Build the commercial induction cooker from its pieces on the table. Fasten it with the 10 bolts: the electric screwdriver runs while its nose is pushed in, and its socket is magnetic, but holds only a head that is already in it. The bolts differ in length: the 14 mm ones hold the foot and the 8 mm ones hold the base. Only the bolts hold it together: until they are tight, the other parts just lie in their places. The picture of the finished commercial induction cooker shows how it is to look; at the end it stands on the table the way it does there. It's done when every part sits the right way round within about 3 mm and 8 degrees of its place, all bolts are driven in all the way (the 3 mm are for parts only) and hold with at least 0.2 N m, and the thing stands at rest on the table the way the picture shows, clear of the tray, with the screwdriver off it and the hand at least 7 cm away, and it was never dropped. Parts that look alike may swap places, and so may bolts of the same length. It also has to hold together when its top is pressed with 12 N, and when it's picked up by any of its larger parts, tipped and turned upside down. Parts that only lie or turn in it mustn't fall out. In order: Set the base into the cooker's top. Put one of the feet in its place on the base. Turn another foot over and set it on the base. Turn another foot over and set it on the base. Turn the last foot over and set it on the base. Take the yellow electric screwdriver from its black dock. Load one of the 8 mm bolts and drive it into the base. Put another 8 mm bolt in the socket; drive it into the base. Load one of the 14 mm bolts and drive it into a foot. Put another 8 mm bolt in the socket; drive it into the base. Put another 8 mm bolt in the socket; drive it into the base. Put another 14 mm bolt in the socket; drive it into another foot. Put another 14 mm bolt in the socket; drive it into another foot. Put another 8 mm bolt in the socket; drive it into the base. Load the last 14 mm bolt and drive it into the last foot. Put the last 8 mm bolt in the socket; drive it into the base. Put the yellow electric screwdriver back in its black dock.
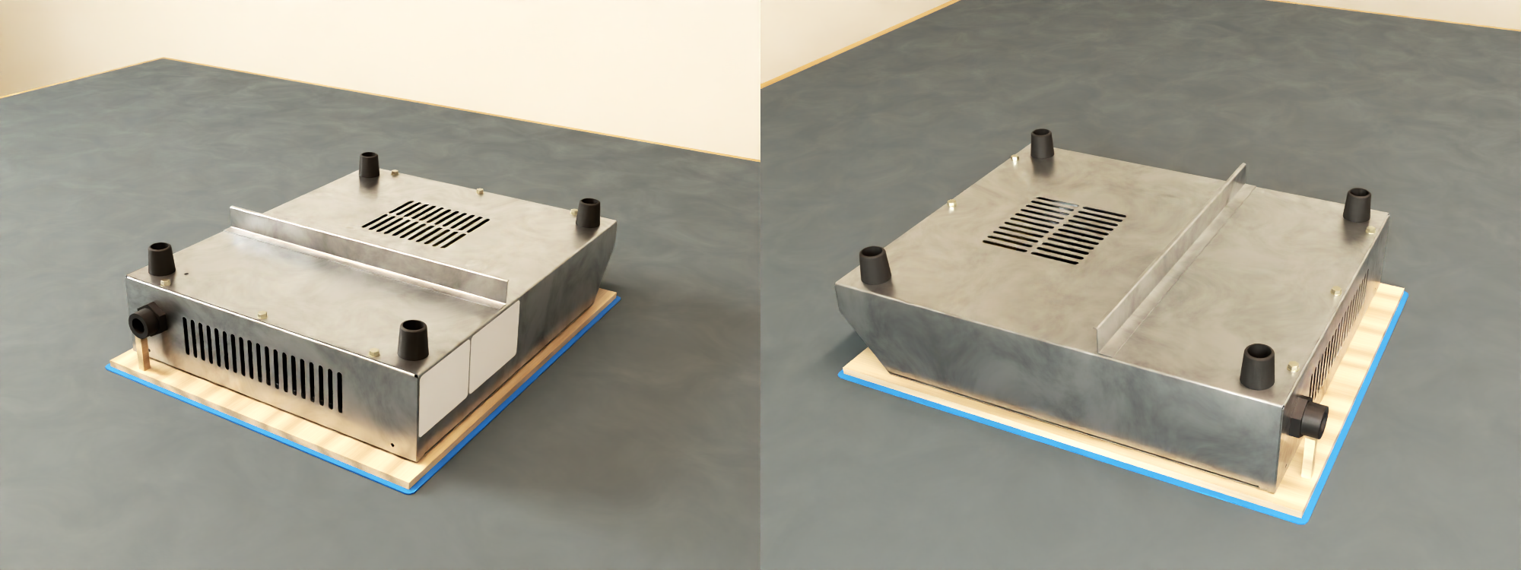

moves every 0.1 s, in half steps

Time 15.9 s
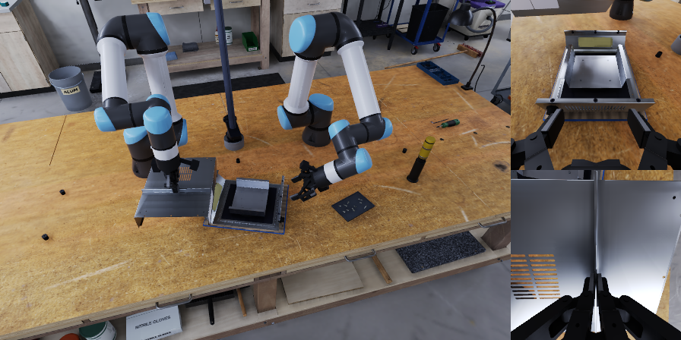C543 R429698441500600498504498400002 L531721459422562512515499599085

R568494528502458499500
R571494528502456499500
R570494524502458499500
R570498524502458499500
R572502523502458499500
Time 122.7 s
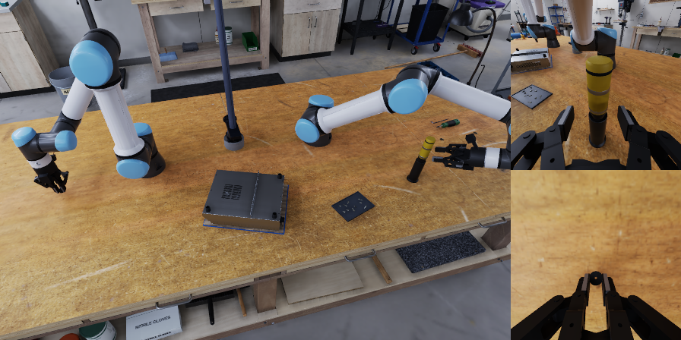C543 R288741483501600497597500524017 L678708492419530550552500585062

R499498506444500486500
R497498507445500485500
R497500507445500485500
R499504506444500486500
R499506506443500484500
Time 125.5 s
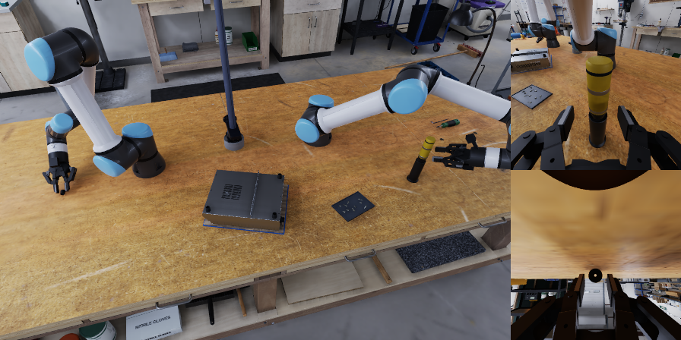C543 R287744486520559421597500524032 L678708492419530550552500585062

R500486497526500509500
R502488496541500510500 L500500500
R502490496550500512500
R501492494551500513500 L500500500
R501494494552500515500
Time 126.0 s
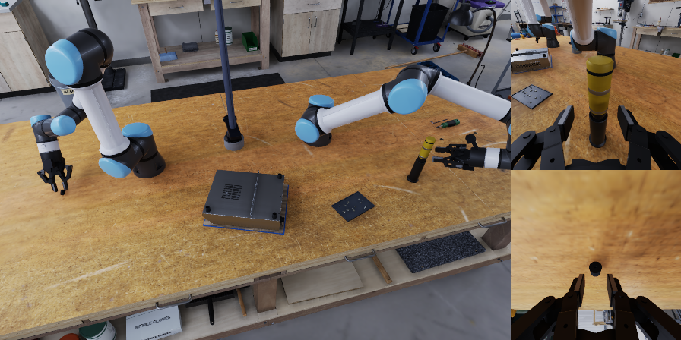C543 R287741485512586451597500524032 L677708492419531550553500585062

R501494494555500515500
R501496494554500514500
R501496494554500514500
R501496494554500514500
R501496494555500515500
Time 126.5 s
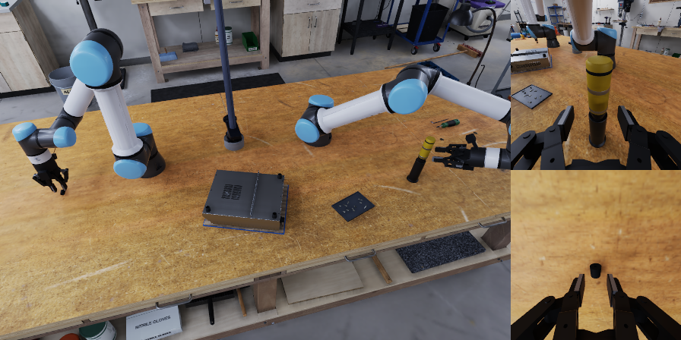C543 R287740483500600500597500524032 L678708492419530550552500585062

R502498496554498514500
R502498496554498514500
R499498496551500513500
R499498496545500512500
R502500496533500509500
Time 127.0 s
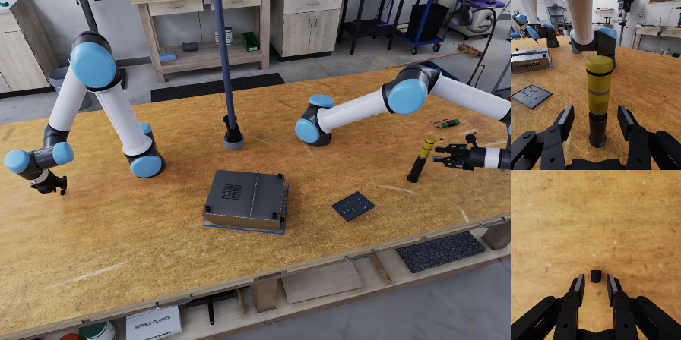C543 R287739482489590543597500524032 L677708492419530550553500585062

R502500499518500505500
R501502502508500501500
R500500500
hold
hold
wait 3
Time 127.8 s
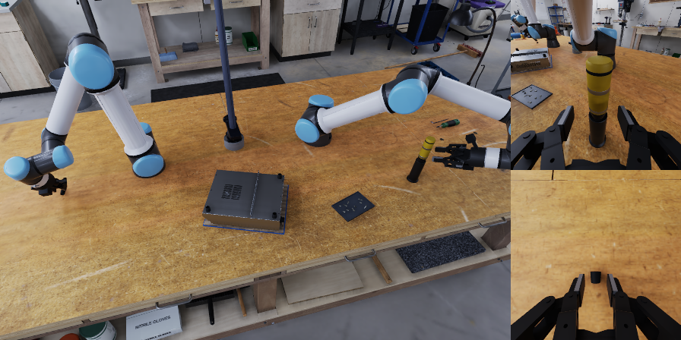C543 R288739482488587548597500524032 L677708492419530550552500585062

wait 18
R500502500
R500504500
R500508500
R498516501
R498524501
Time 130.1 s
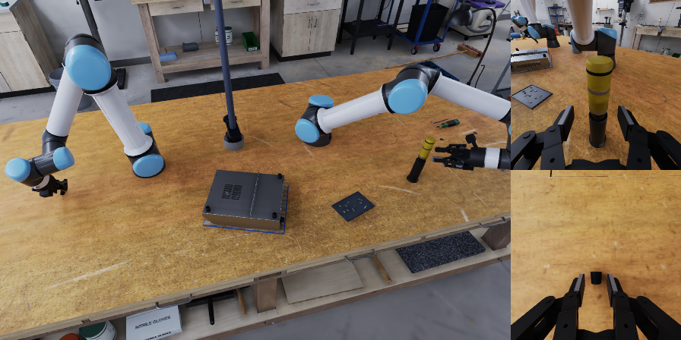C543 R287742482488587548597500524032 L677708492419530550552500585062

R501524502
R502518499
R500510500
R500506500
hold
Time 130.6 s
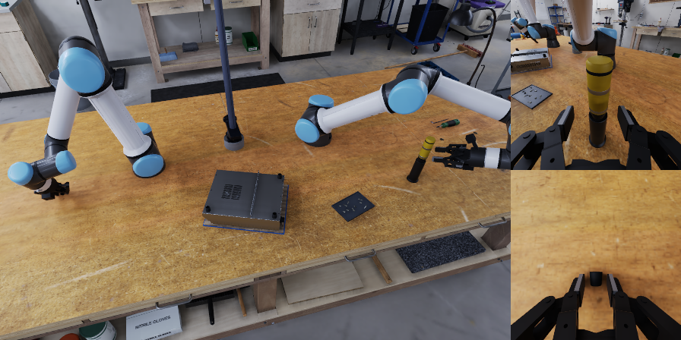C543 R288745482488587548597500524032 L677708492419530550552500585062

hold
R500500500500500500480
hold
hold
hold
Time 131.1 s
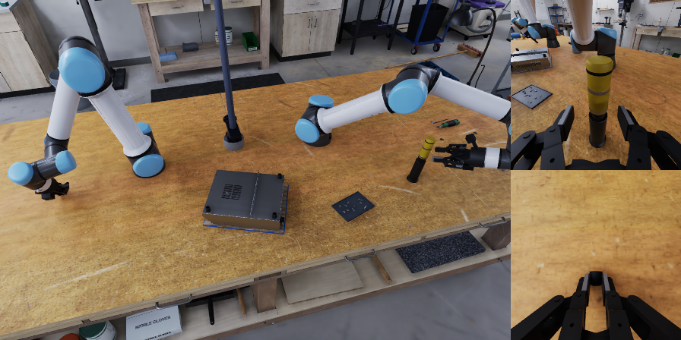C543 R288745482488587548597500524017 L677708492419530550552500585062

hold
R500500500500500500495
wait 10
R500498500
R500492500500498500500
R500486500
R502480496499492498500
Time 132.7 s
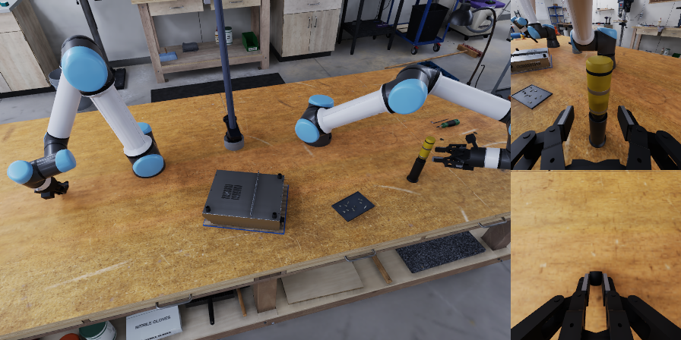C543 R288743482487587548597500525017 L677708492419530550552500585062

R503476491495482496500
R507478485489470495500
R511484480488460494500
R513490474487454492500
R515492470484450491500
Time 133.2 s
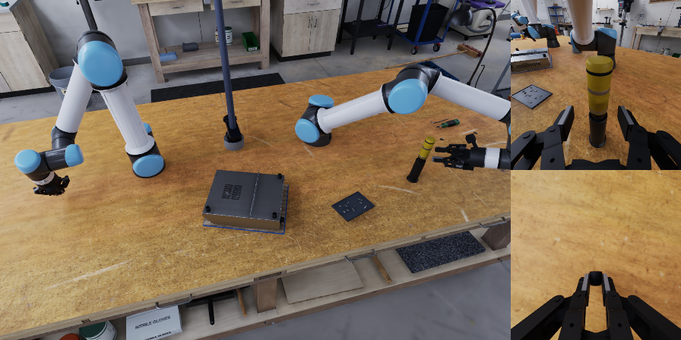C543 R290738477479592533582499557017 L677708492419530550552500585062

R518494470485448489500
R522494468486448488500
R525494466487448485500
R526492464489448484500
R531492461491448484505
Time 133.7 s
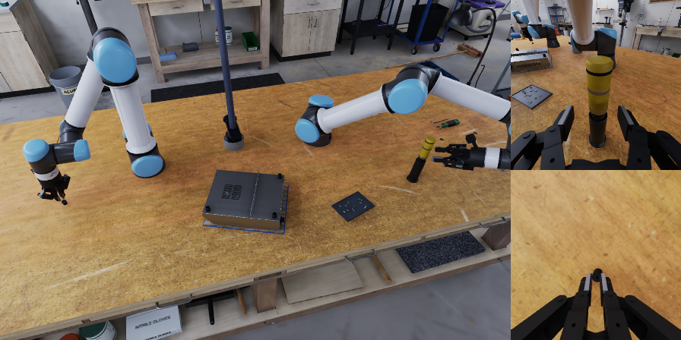C543 R297736467480597511544499590012 L678708492419530550552500585062

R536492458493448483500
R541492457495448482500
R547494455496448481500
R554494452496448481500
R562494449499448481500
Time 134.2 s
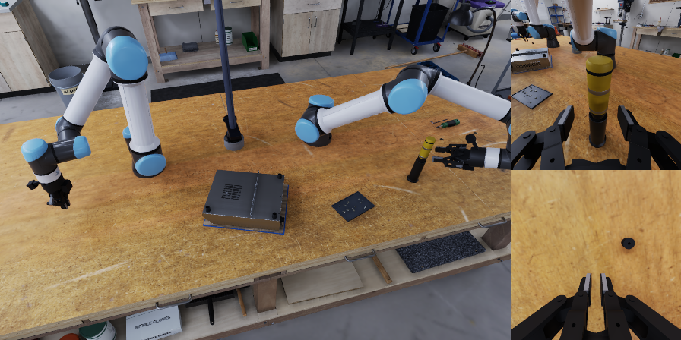C543 R310735454493600500496499600012 L677708492419530550552500585062

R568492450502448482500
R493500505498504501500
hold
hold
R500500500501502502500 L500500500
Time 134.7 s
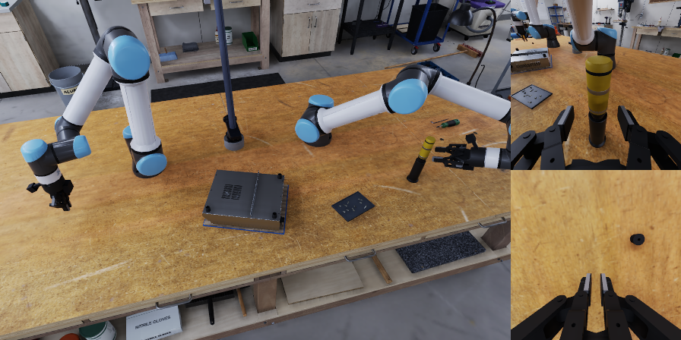C543 R311734453494600500493500600012 L678708492419530550552500585062

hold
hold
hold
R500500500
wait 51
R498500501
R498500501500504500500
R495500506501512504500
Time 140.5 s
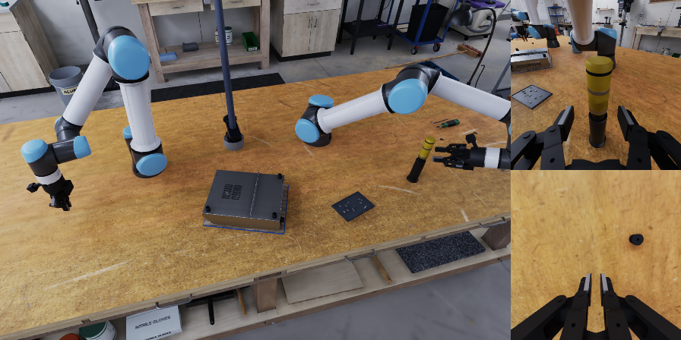C543 R310734454494600500494499600012 L678708492419530550552500585062

R490500510501520509500
R485502513500532514500
R478502518502542520520
R476502522505548521500
R474502523508550521500
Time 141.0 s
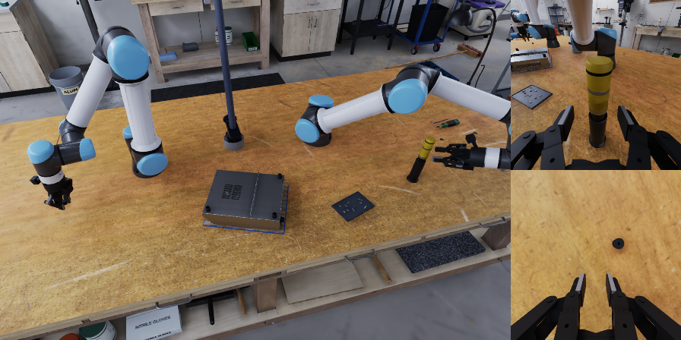C543 R306735458481598506526499596033 L677708492419530550552500585062

R474502523509552523500
R476502524510552522500
R477504526514552520500
R478504525515550519500
R482506523514544517500
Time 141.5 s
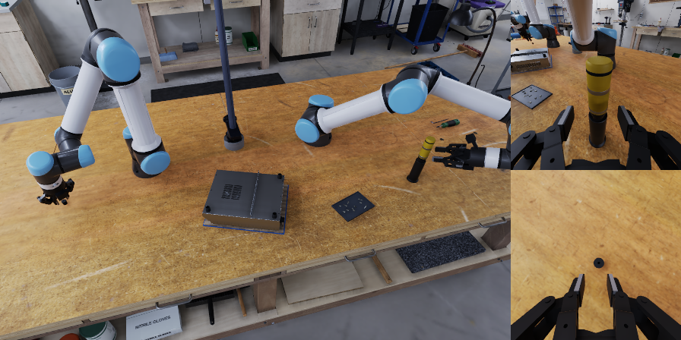C543 R299736465471591529569499572032 L678708492419530550552500585062

R484510519512538514500
R489514512509526509500
R496516508505514504500
R498512504504506502500
hold
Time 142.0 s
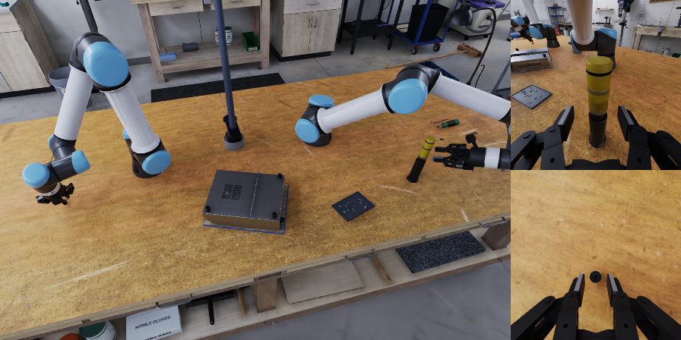C543 R297739468473587542583500556032 L678708492419530550552500585062

R500502500500500500500
hold
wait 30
R500502500
R500506500
R498512501
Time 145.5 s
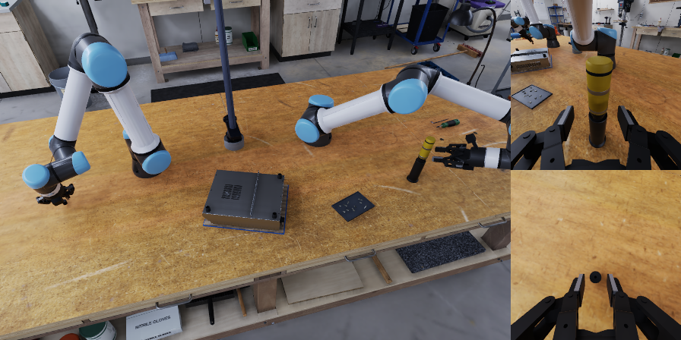C543 R297740468473587542583500556032 L677708492419530550552500585062

R498520501
R500524500
R500520500
R500512500
R500506500
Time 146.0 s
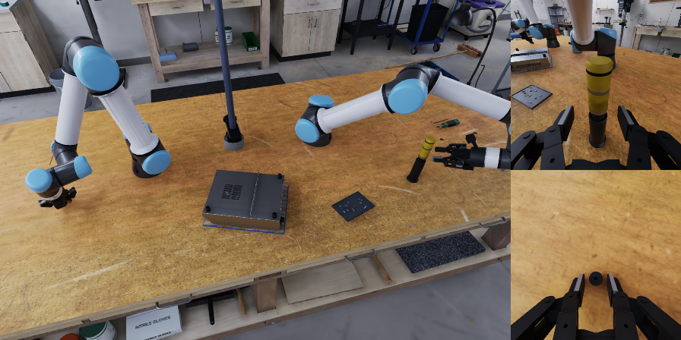C543 R297745468473587542583500556032 L678708492419530550552500585062

hold
hold
R500500500500500500480
hold
hold
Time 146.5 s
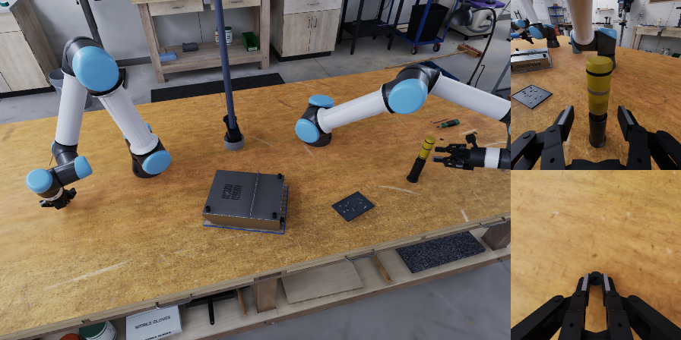C543 R297745468472587542583500556017 L677708492419530550552500585062

hold
hold
R500500500500500500494
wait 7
R498498501
R498494501495500496500
R500488500487500492500
R500486500477500484500
R500490503466500475500
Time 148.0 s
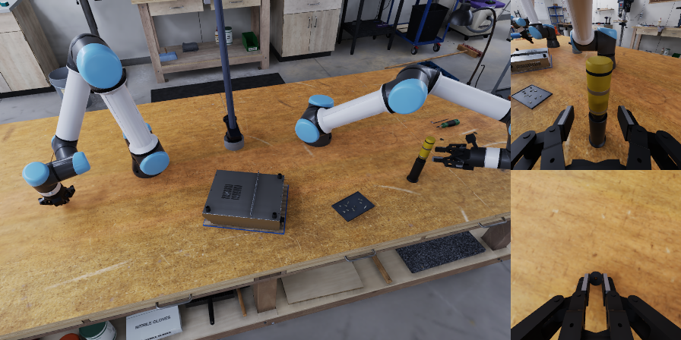C543 R296743468478591534583500556017 L677708492419530550552500585062

R498492504457500469500
R497492502453500467500
R495492503450502467500
R496494505450502467500
R498496504453500467500
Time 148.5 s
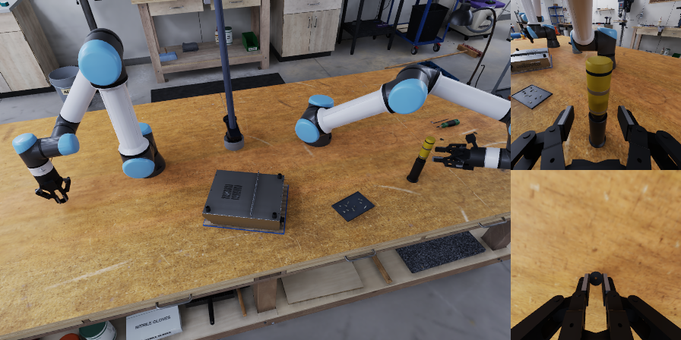C543 R296741469506599491583500555017 L678708492419530550552500585062

R496498505453500467500
R496502505452500466500
R496504505452500466500
R496506505453500467500 L500500500
R496506505452500466500
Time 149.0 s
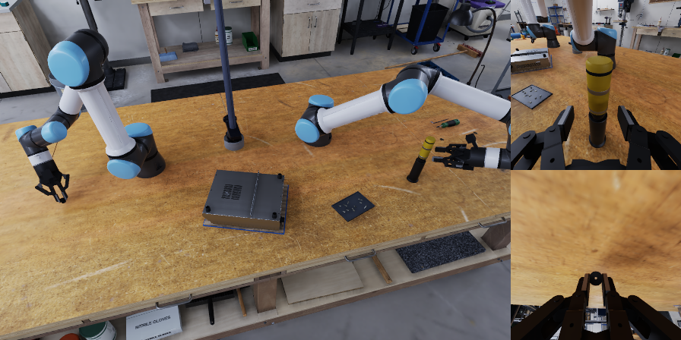C543 R295742470534580450583500556017 L677708492419530550552500585062

R498508504457500469500
R498510504467500477500
R498512501478500486500
R500512500490500492500
R501510502
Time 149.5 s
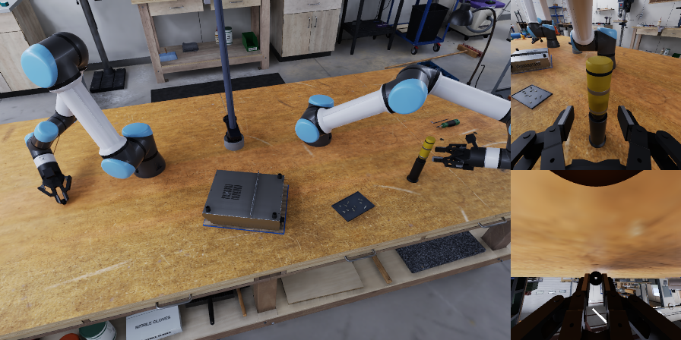C543 R294744471546556431583500555017 L677708492419530550552500585062

hold
R500502500500500500515
hold
L500500500
hold
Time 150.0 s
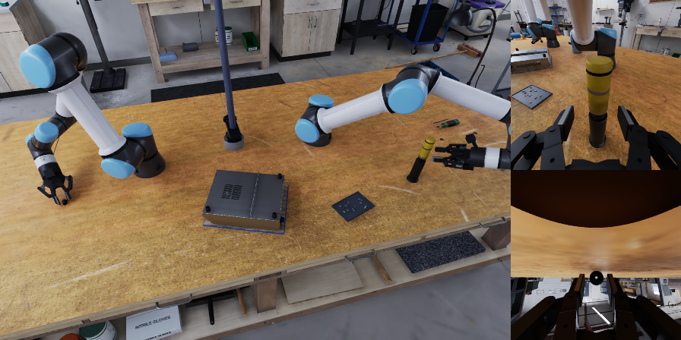C543 R294745471546556431583500555032 L677708492419530550552500585062

hold
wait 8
R500498500
R500496500503500500500
R500490500508500504500
R500486500515500511500
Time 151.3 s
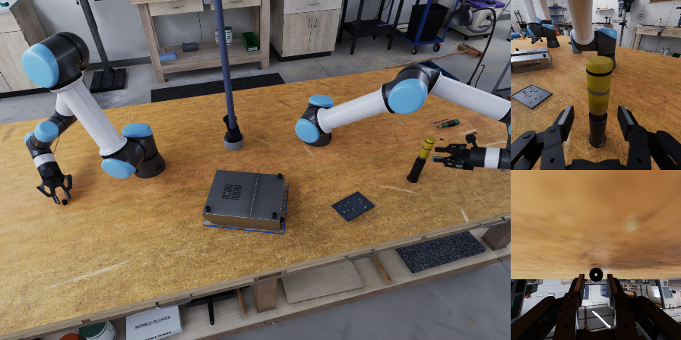C543 R295743471545560434583499555032 L677708492419530550552500585062

R502486499529500521500
R503488498538500527500
R502490496543500531500
R504494495545500530500 L500500500
R504494495546500531500
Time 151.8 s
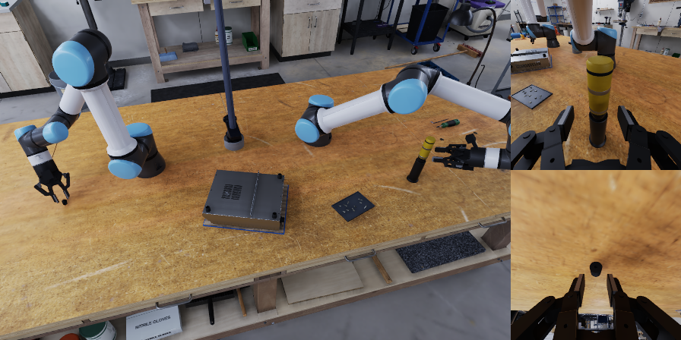C543 R295741470526589462583499555032 L677708492419530550552500585062

R504496495547500533500
R502496496547500533500
R504496495546500531500
R504496495546500531500
R504498495546498531500
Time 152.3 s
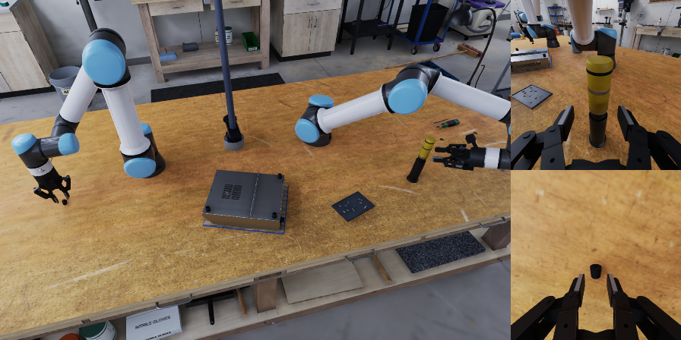C543 R296740469498600504583499555032 L677708492419530550552500585062

R502498496546498531500
R502498496545500532500
R502498496541500530500
R502500496534500525500
R500500497523500516500
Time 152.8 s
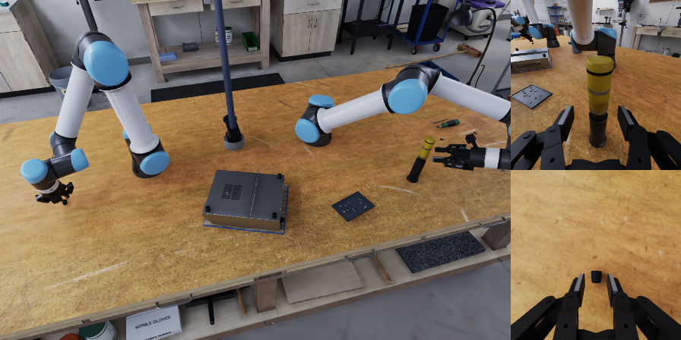C543 R297739468474588539583501555032 L677708492419530550553500585062

R502502499512500506500
hold
R500500500
hold
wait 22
R500502500
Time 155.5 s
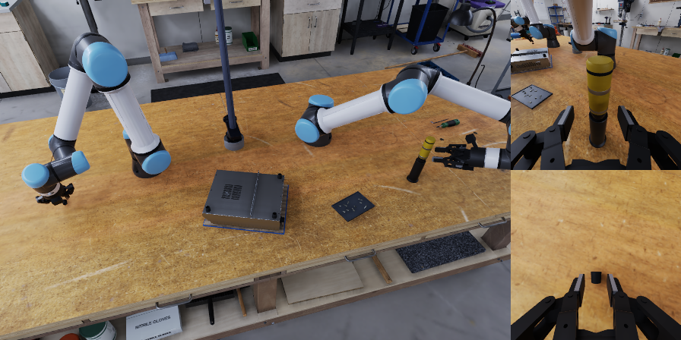C543 R297739468473587542583500555032 L677708492419530550552500585062

R500506500
R500510500
R501518502
R501524502
R500522500
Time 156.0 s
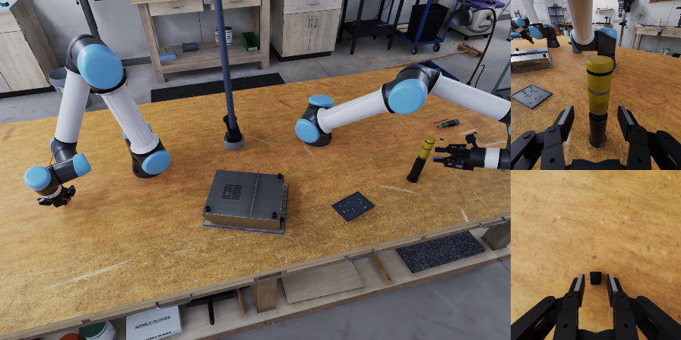C543 R297743468473587542583500555032 L677708492419530550552500585062

R500514500
R500508500
hold
R500502500
R500500500500500500480
